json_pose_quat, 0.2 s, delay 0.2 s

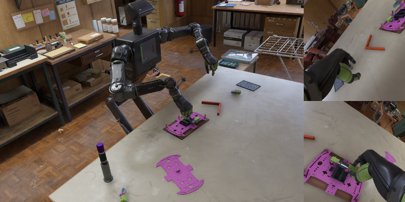R 537 -211 863, -11 15 -98, 99 -11 -13, 8, tips 16 30 124, 16 60 125, 7 45 62, -10 43 56, -22 42 51. L 447 246 920, 9 1 -100, -92 38 -8, 22, tips 15 -21 124, 15 -72 126, 7 -43 74, -10 -41 66, -22 -39 59. Base. Camera 1262 -1291 1759, -58 63 -52, 77 63 -9
{"right": {"position": [0.537, -0.211, 0.863], "rotation": [0.094, -0.746, -0.659, -0.010], "gripper": 0.008, "thumb": [0.016, 0.030, 0.124], "index": [0.016, 0.060, 0.125], "middle": [0.007, 0.045, 0.062], "ring": [-0.010, 0.043, 0.056], "little": [-0.022, 0.042, 0.051]}, "left": {"position": [0.447, 0.246, 0.920], "rotation": [0.038, -0.556, 0.830, -0.022], "gripper": 0.022, "thumb": [0.015, -0.021, 0.124], "index": [0.015, -0.072, 0.126], "middle": [0.007, -0.043, 0.074], "ring": [-0.010, -0.041, 0.066], "little": [-0.022, -0.039, 0.059]}, "base": [0.000, 0.000, 0.000]}

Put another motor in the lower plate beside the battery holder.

{"right": {"position": [0.548, -0.238, 0.830], "rotation": [0.014, -0.755, -0.656, -0.019], "gripper": 0.000, "thumb": [0.017, 0.043, 0.120], "index": [0.018, 0.050, 0.122], "ring": [-0.010, 0.043, 0.055]}, "left": {"position": [0.442, 0.270, 0.913], "rotation": [-0.001, -0.572, 0.820, -0.002], "thumb": [0.015, -0.021, 0.125], "little": [-0.022, -0.040, 0.060]}}
